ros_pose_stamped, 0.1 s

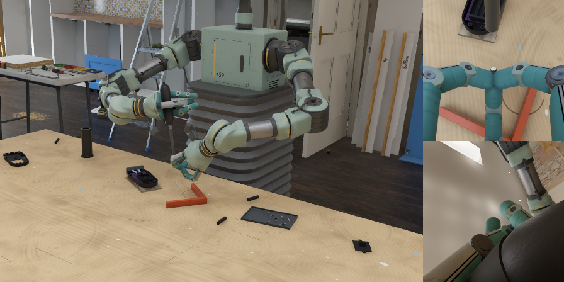R 455 92 305, -35 92 20, -93 -32 -15, 24, tips 0 27 134, 10 11 154, -16 9 156. L 500 93 97, -14 -76 -64, -91 -16 39, 0, tips 0 9 132, 7 -4 132, -7 -4 131. Base. Camera 1780 1125 689, -78 -56 -29, -59 81 3
right_pose: {position: {x: 0.4555, y: 0.0916, z: 0.3050}, orientation: {x: -0.548, y: 0.317, z: 0.601, w: 0.488}}
right_gripper: {position: 0.0242}
right_thumb: {thumb_x: 0.0000, thumb_y: 0.0272, thumb_z: 0.1345}
right_index: {index_x: 0.0101, index_y: 0.0108, index_z: 0.1542}
right_middle: {middle_x: -0.0161, middle_y: 0.0088, middle_z: 0.1560}
left_pose: {position: {x: 0.5001, y: 0.0933, z: 0.0972}, orientation: {x: 0.740, y: -0.520, z: 0.180, w: 0.387}}
left_gripper: {position: 0.0000}
left_thumb: {thumb_x: 0.0000, thumb_y: 0.0085, thumb_z: 0.1315}
left_index: {index_x: 0.0066, index_y: -0.0038, index_z: 0.1317}
left_middle: {middle_x: -0.0069, middle_y: -0.0038, middle_z: 0.1311}
base: {forward: 0.0000, left: 0.0000, turn_left: 0.000}

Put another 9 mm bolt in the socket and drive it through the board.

right_pose: {position: {x: 0.4578, y: 0.0957, z: 0.2935}, orientation: {x: -0.549, y: 0.320, z: 0.599, w: 0.487}}
right_gripper: {position: 0.0289}
right_thumb: {thumb_x: 0.0030, thumb_y: 0.0351, thumb_z: 0.1276}
right_index: {index_x: 0.0112, index_y: 0.0075, index_z: 0.1540}
right_middle: {middle_x: -0.0178, middle_y: 0.0057, middle_z: 0.1559}
left_pose: {position: {x: 0.4967, y: 0.0763, z: 0.0999}, orientation: {x: 0.739, y: -0.520, z: 0.181, w: 0.388}}
left_thumb: {thumb_x: 0.0000, thumb_y: 0.0070, thumb_z: 0.1310}
left_index: {index_x: 0.0030, index_y: -0.0015, index_z: 0.1291}
left_middle: {middle_x: -0.0032, middle_y: -0.0019, middle_z: 0.1292}
base: {forward: 0.0000, left: 0.0001, turn_left: 0.000}
